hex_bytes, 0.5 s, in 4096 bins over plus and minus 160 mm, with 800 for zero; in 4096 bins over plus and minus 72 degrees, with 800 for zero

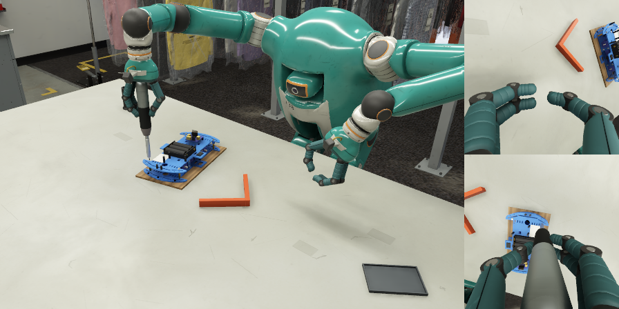R -240 450 1079, -1 100 0, -97 -1 24, 21, tips 0 -19 145, 12 20 147, -12 18 146. L 200 557 912, -53 84 12, -51 -43 75, 14, tips 0 17 129, 12 -15 131, -12 -15 131. Base. Camera 651, 0 48 88, 100 0 0

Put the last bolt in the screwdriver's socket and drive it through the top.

806804856800800800F3A800800800800800800800800800800800800800800800E31800800800800800800800800800800800800
